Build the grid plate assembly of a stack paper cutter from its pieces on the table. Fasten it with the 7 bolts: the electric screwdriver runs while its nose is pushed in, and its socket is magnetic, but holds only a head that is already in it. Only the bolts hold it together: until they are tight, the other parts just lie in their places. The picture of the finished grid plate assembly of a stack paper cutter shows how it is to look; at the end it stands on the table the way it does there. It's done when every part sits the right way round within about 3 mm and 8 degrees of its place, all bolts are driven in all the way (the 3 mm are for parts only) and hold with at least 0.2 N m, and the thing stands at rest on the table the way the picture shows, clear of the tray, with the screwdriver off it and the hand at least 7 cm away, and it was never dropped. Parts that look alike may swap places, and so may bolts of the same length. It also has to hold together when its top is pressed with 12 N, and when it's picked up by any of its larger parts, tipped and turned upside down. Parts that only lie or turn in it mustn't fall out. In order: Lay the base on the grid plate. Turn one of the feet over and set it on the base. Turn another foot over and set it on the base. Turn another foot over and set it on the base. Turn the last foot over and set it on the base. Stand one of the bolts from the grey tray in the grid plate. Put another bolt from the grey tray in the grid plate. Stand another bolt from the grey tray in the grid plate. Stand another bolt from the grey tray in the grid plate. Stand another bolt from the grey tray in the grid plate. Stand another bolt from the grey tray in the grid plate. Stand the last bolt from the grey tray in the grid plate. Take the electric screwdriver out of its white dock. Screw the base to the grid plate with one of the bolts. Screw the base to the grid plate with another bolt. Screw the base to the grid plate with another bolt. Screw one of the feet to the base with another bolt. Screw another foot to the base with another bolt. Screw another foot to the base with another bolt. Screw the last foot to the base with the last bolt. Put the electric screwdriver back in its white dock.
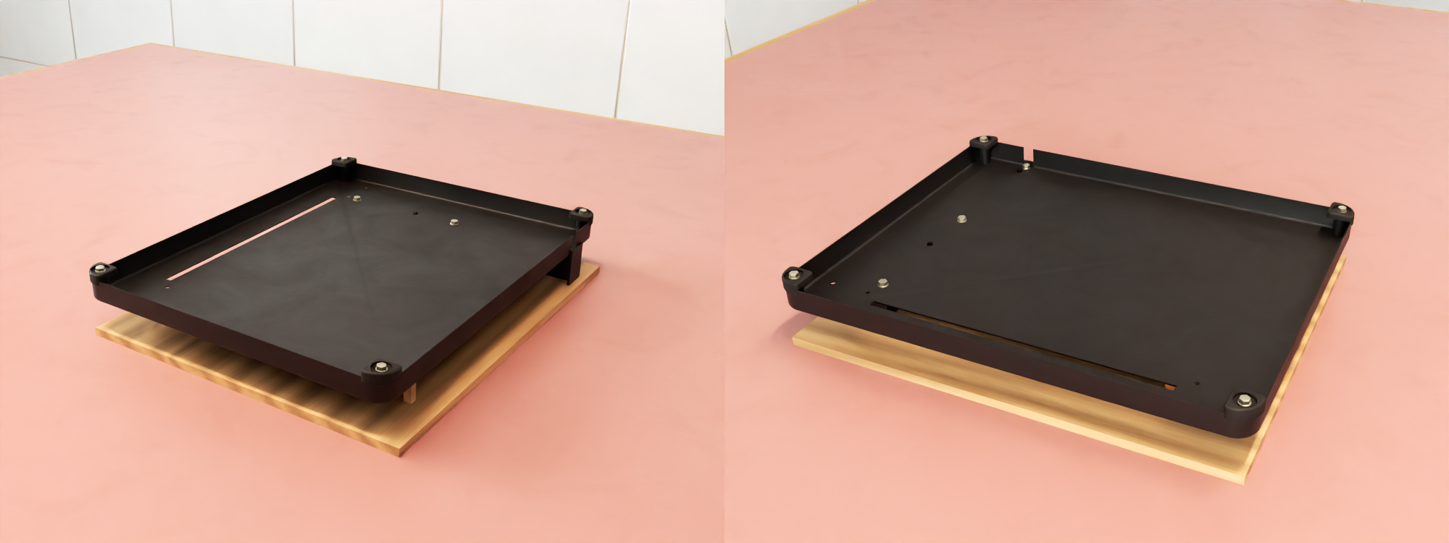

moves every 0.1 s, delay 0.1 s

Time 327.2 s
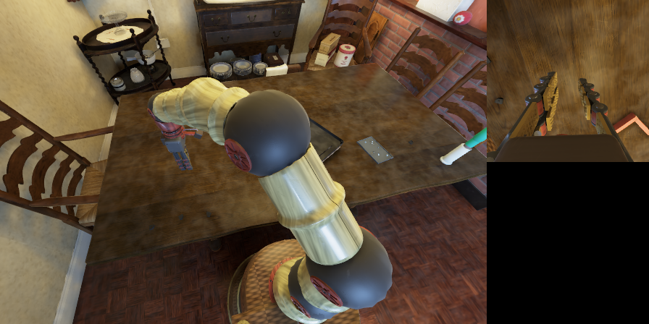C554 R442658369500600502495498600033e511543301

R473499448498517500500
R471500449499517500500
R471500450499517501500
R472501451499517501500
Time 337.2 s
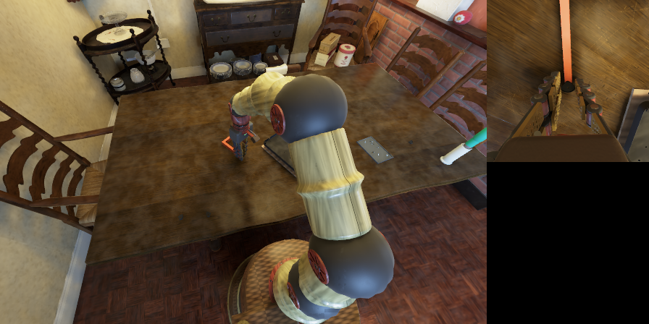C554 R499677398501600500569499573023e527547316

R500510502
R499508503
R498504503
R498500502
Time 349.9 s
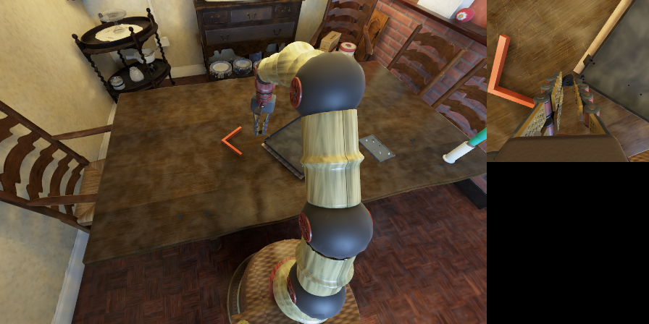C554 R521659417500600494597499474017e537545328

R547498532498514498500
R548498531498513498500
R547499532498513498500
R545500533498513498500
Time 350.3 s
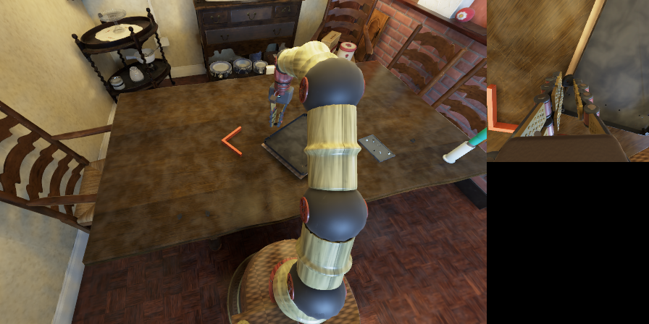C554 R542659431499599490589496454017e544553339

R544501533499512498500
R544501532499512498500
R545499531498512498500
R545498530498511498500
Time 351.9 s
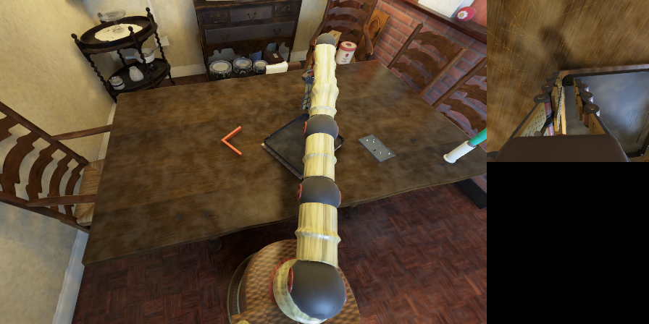C554 R584661461499599483565488425017e565615372

hold
hold
hold
R499498495
hold
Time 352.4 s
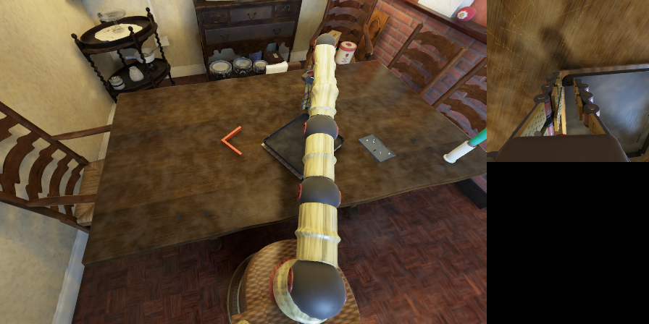C554 R584661461498598483565488425017e565616372

hold
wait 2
R498499494
Re499504501
hold
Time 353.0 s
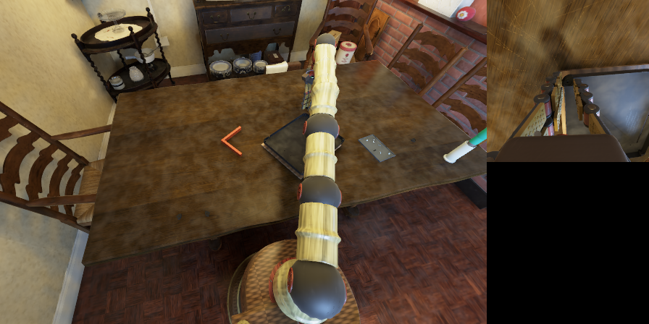C554 R584661461498598483565488425017e565614372

hold
hold
hold
hold
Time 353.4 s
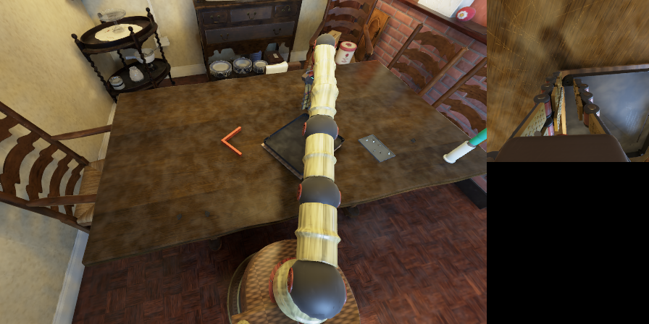C554 R584662461498598483565488425017e565616372

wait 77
R498499495e499483497
R497501494501501501500
R495502488502502503500
R493503486503502503500e499451484
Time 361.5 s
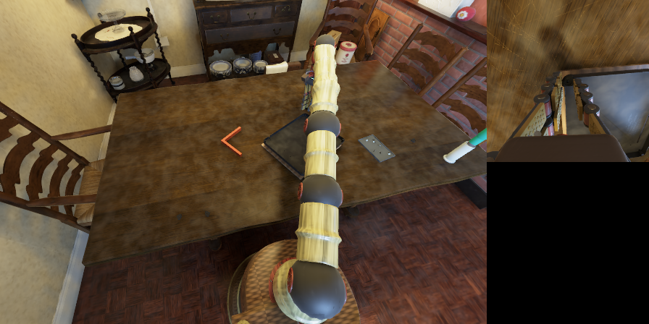C554 R583663461498598482565488425017e565607370

R493504488503502503500
R496505494
R499506497
R500504498
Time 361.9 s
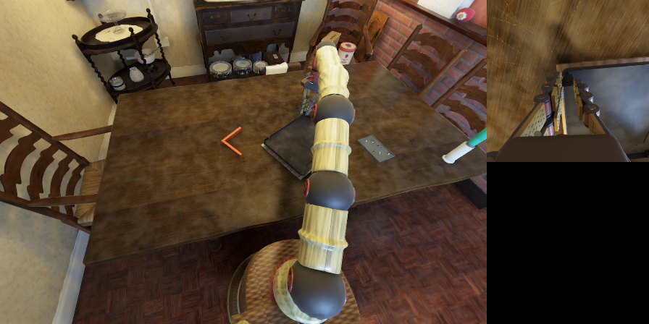C554 R582666458494599485563493423017e565591364

R500502497
R500500496
hold
hold
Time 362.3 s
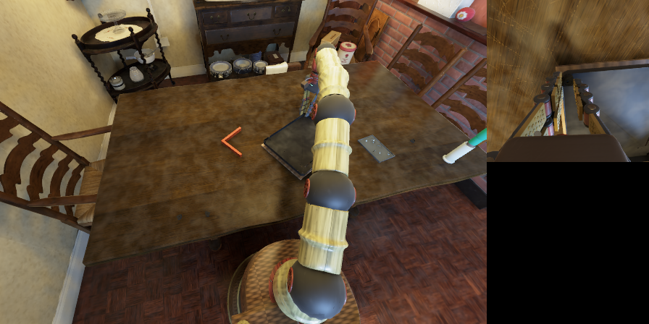C554 R582668457494599485563493423017e565590364

R499498497
R499499497
hold
R499500497
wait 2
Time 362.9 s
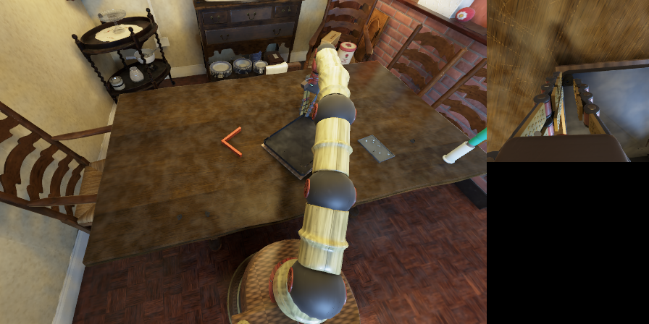C554 R582668457494599486563493423017e565590364

R499500497
hold
hold
hold
hold
hold
hold
hold
R498500497
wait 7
R499500497499500500515
R499500497499500500512
hold
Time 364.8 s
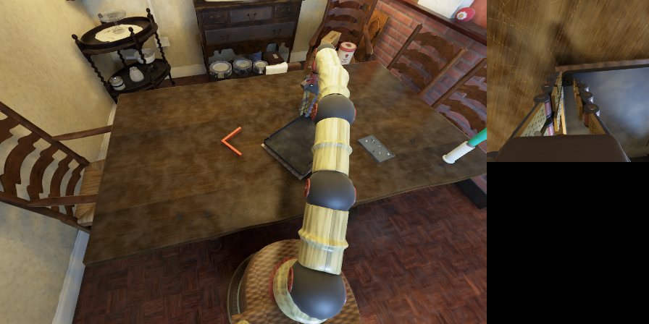C554 R582668457494599485563492423017e565590364

hold
hold
hold
hold
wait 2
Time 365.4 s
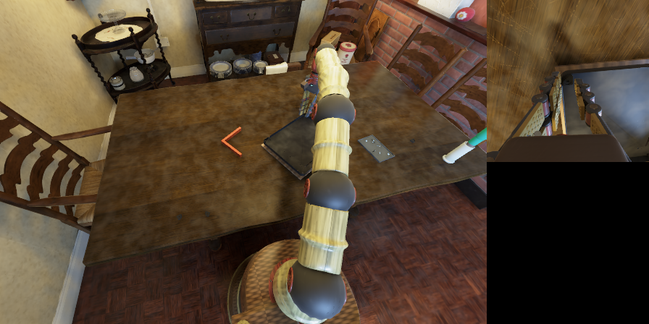C554 R582668457494599485563492423026e565590364

hold
R499498498
hold
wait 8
R499495498501500500500
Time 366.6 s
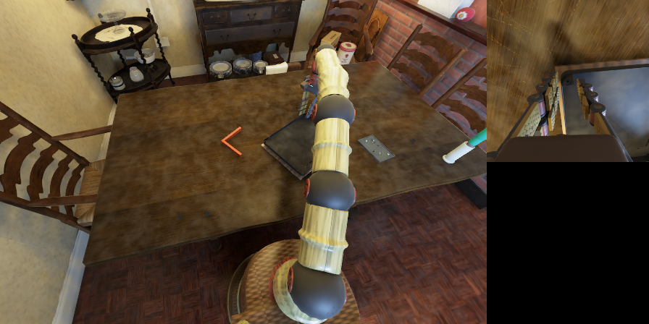C554 R582668457494599485563492423030e565591364

R499491498502500500500
R499487497505499498500
R499485496508499496500
R498486496509499495500
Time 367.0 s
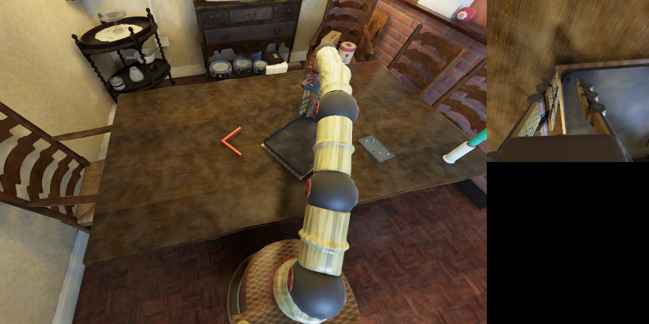C554 R581666457495599489564494423029e564586362

R498489497509499496500
R499495498506499498500
hold
hold
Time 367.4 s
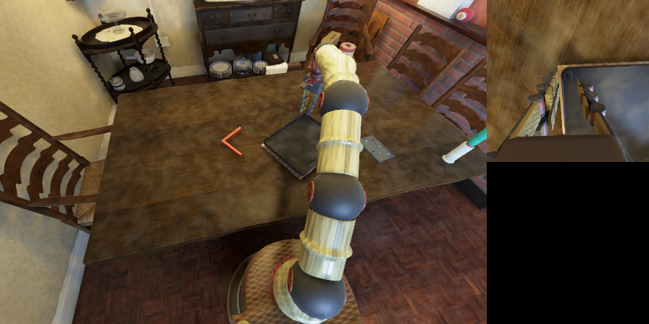C554 R581663456500600499564500423030e562574355

hold
hold
hold
hold
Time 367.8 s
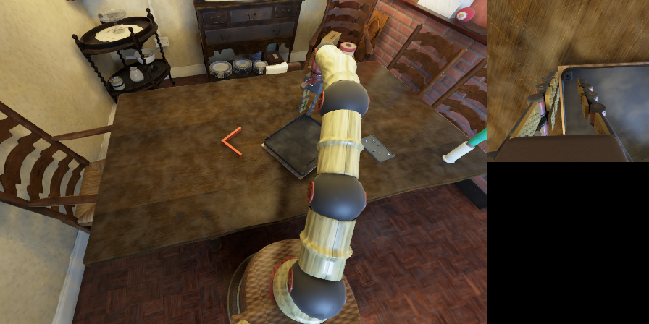C554 R581663456500600499564500423030e562574354

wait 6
R499496499
R499494498
R498491498500500499503
R498489498
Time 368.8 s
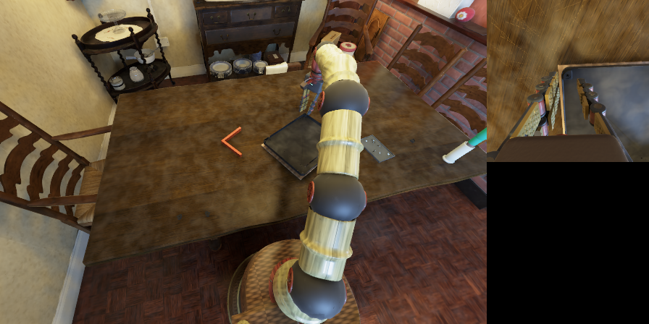C554 R581662456500600499564500423030e562573354

R498491499500501500500
R499500499
R499509498500501500497
R498514498
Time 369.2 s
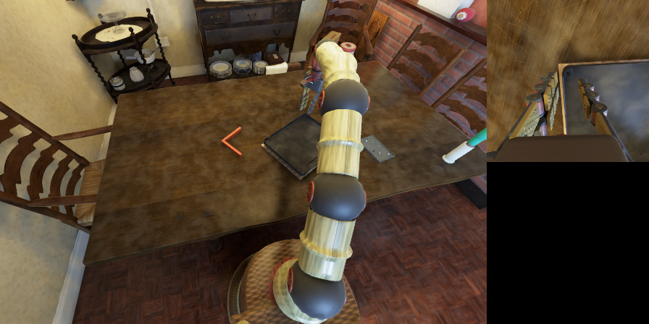C554 R581661456500600499564499423033e562573354

R498513498
R499512497
R500510497500500500506
R500506499e501505506
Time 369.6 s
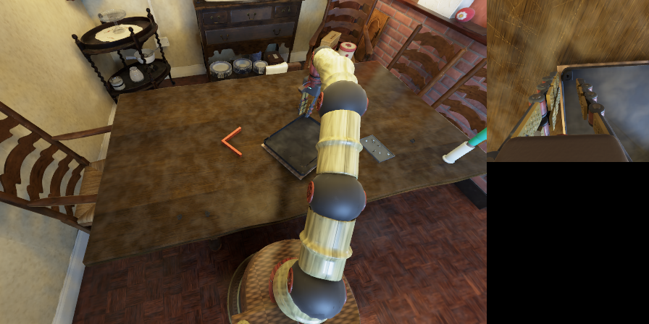C554 R581666456500600499563499423027e562574355

R499503499
hold
R499500497
hold
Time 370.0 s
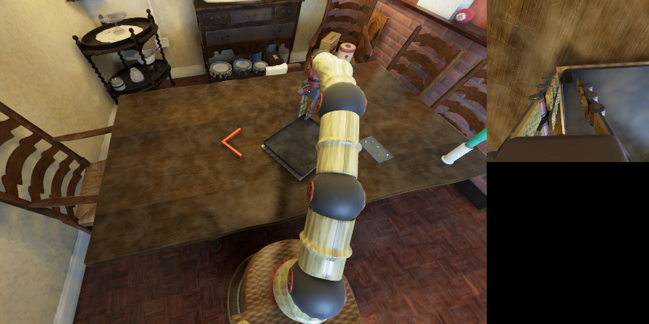C554 R581670456500600499563499423028e562575355

hold
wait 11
R499498499
R500498500
hold
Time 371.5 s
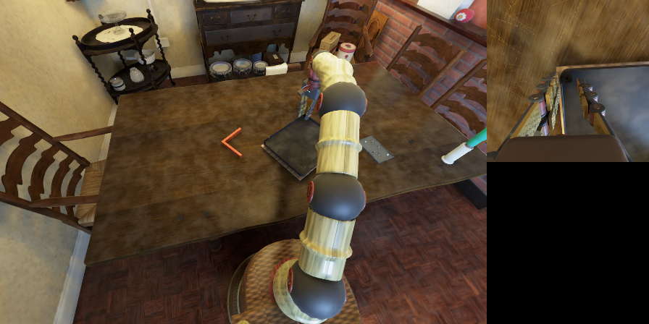C554 R581670456500600499563499423028e562575355

R500497501
hold
hold
hold
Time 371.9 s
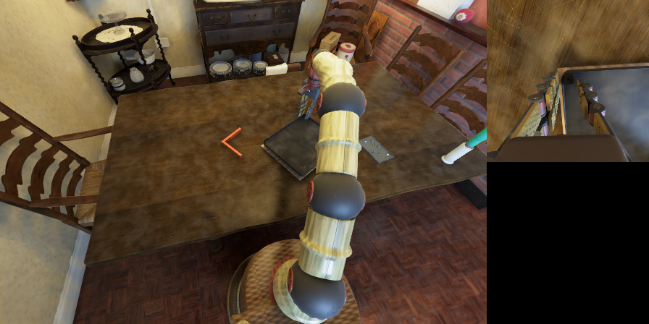C554 R581670456500600499563499423028e562576356

hold
hold
hold
hold
hold
R500498499501500500484
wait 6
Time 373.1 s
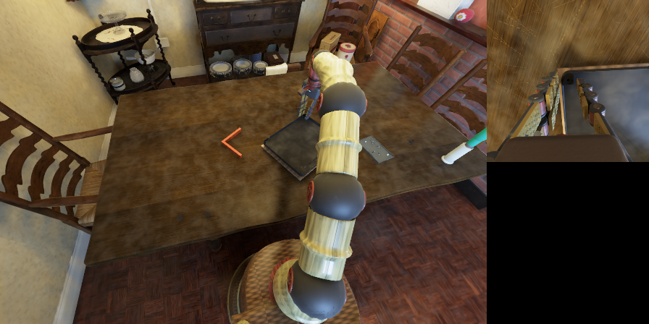C554 R581670456500600500563500423028e562576355

hold
hold
hold
hold
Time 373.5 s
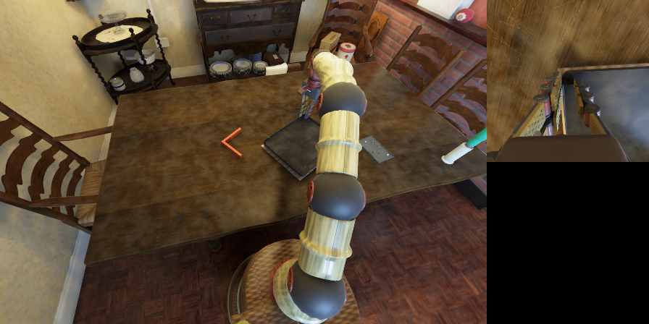C554 R581670456500600500563500423019e562575355

hold
R499498498500500500490
hold
hold
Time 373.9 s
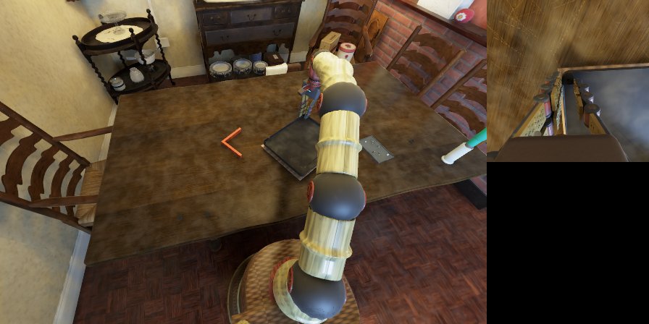C554 R581670456500600500563500422018e562575355

hold
hold
hold
hold
